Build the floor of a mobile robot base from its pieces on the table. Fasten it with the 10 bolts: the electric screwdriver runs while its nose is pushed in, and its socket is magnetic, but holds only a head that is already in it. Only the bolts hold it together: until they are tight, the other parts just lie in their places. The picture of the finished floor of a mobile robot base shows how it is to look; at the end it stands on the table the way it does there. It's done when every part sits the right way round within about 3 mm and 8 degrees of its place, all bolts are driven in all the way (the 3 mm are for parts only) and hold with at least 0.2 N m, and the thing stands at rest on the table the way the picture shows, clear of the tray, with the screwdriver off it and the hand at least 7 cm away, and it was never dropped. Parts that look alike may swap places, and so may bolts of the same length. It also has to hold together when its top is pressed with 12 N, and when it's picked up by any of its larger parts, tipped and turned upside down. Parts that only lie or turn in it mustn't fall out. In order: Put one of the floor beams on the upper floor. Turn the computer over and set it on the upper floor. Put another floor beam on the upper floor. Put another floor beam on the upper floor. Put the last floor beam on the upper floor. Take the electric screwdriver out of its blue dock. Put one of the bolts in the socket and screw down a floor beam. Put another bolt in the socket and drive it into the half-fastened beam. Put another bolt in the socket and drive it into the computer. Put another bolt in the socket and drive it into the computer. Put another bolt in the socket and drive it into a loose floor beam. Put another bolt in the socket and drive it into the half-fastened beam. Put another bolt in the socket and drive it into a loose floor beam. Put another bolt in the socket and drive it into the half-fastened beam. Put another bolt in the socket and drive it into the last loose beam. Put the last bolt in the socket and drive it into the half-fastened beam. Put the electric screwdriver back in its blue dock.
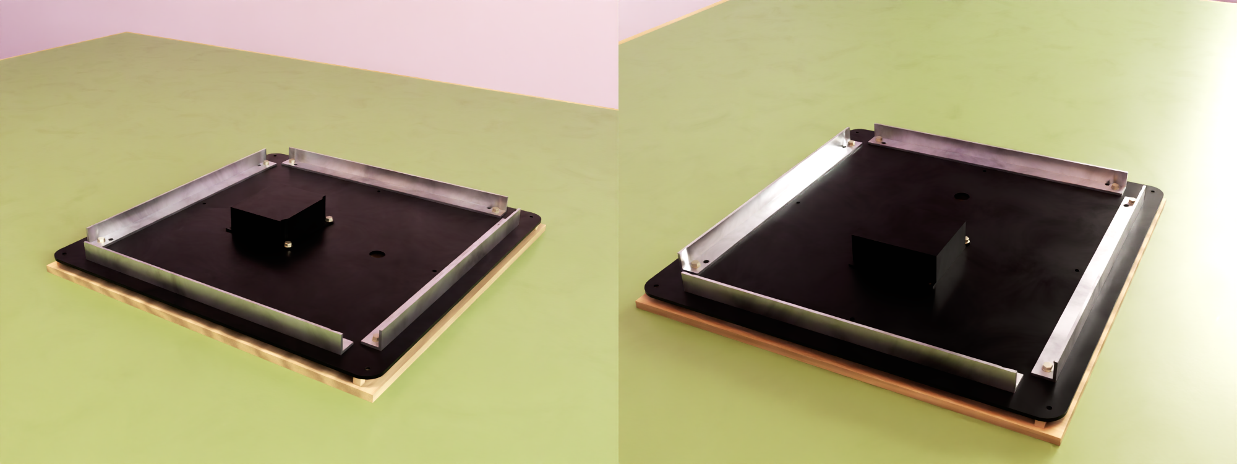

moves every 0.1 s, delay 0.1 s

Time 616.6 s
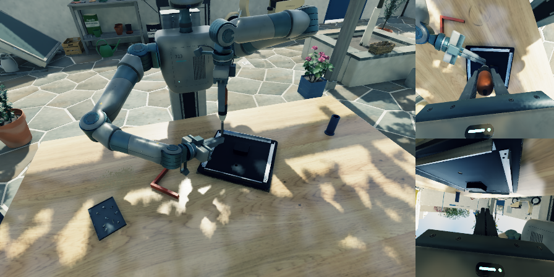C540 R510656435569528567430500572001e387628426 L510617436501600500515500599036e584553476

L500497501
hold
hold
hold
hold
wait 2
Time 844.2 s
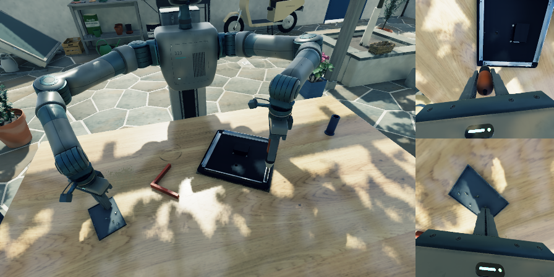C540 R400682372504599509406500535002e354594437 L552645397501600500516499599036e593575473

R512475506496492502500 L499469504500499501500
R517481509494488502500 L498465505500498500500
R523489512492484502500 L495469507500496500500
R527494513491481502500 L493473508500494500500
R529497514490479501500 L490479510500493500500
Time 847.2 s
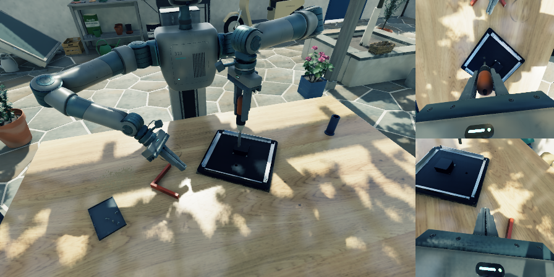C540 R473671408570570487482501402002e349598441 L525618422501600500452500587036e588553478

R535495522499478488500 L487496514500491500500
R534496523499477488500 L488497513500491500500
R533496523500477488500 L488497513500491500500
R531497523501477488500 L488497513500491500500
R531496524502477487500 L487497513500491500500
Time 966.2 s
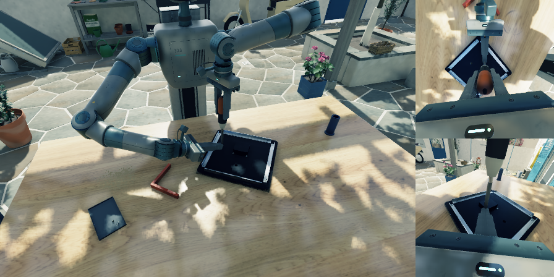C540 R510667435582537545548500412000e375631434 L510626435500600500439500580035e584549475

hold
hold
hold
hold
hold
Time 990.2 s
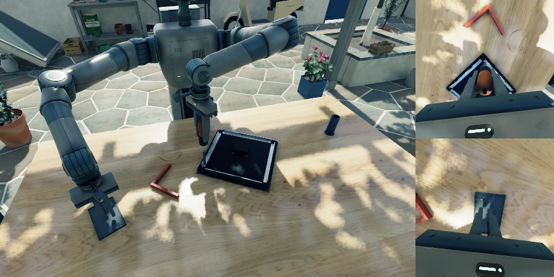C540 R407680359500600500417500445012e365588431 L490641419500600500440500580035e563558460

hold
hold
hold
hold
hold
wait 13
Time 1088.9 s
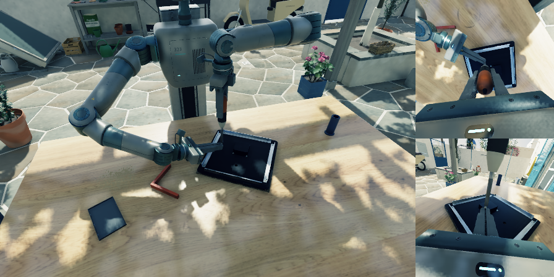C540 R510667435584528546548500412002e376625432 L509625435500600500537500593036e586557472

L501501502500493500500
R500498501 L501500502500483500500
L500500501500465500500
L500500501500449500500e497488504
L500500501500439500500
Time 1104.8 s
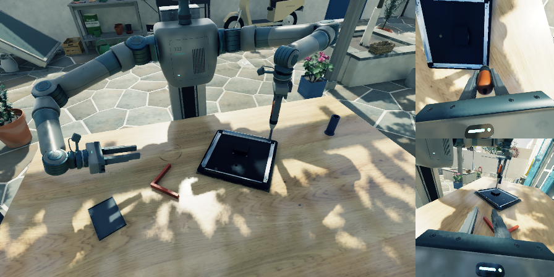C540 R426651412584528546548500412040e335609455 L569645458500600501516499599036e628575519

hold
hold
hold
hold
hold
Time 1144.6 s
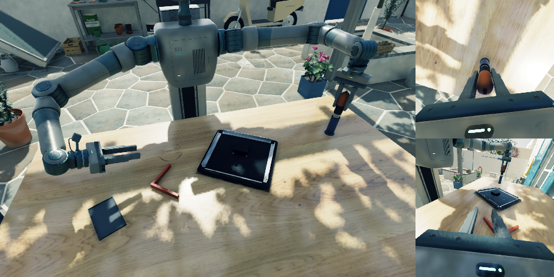C540 R426651412584528546548500412040e335609455 L651648477500600500430500572066e636586561

hold
L499498501
L499495501
L499490501
L500481502
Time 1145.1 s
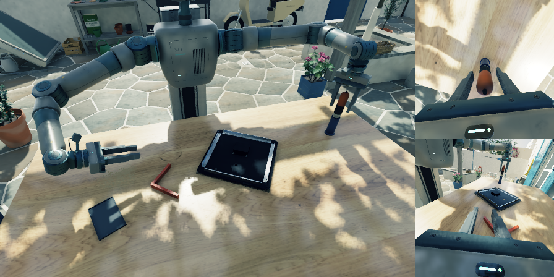C540 R426651412584528546548500412040e335609455 L651648477500600500430500572067e636586561

L500472501
L500462501
L500456500
L499453500e499484489
L499453499
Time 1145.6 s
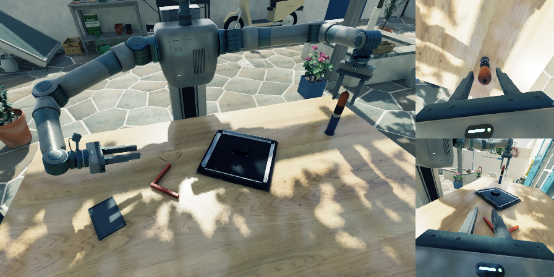C540 R426651412584528546548500412040e335609455 L652635477500600500430500572067e636583560

L499457500
L499463501
L500473502
R500499501 L500481502
L500489501
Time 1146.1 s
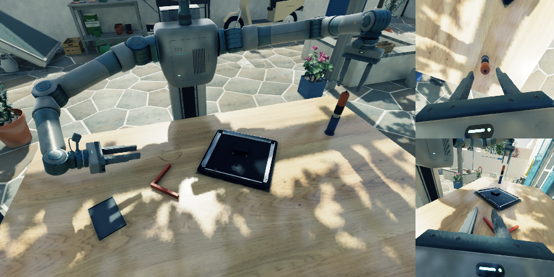C540 R426651412584528546548500412040e335609455 L652619477500600500430500572067e636578557

hold
hold
hold
hold
hold
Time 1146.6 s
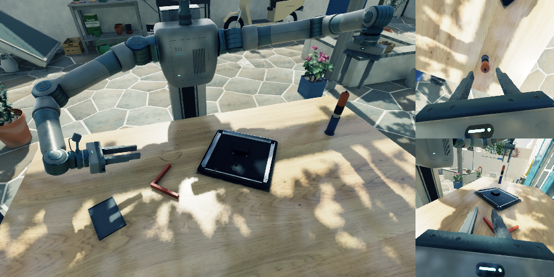C540 R426651412584528546548500412040e335609455 L652618477500600500430500572067e636578556

hold
hold
hold
hold
hold
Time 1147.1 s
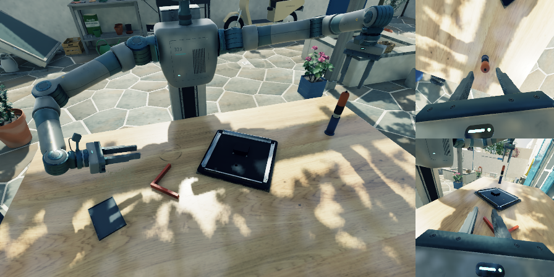C540 R426651412584528546548500412040e335609455 L652618477500600500430500572067e636578556

done
